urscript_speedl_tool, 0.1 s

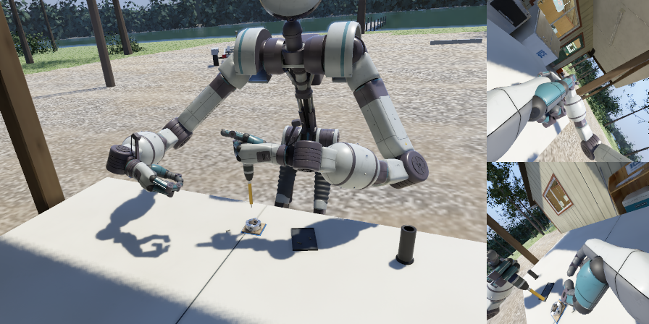R -232 479 968, 93 37 9, 9 2 -100, 0, tips 24 43 134, 27 74 136, 9 55 93. L -52 376 1053, -49 -1 87, 87 -8 49, 0, tips 84 -118 98, 32 -44 78, 6 -44 75. Base. Camera 675, -3 39 92, 100 8 0

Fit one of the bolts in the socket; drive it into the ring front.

speedl(in_tool([-0.035, -0.084, -0.097, -0.44, -0.79, 0.19]), a=5) # right
rq_move(253) # right
set_thumb([0.000, 0.000, 0.000]) # right
set_index([0.000, 0.000, 0.000]) # right
set_middle([0.000, 0.000, 0.000]) # right
speedl(in_tool([-0.129, 0.058, -0.026, 0.00, 0.00, 0.00]), a=5) # left
rq_move(255) # left
set_thumb([0.000, 0.000, 0.000]) # left
set_index([0.000, 0.000, 0.000]) # left
set_middle([0.000, 0.000, 0.000]) # left
set_base([0.000, 0.000, 0.00])
